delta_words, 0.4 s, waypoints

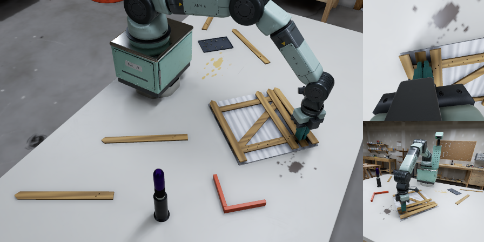R 420 920 816, 0 100 1, -96 0 -29, 5. Camera 958, 0 72 69, 100 0 0

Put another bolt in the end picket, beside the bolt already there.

R left 1 up 1 tipaway 0 open 15
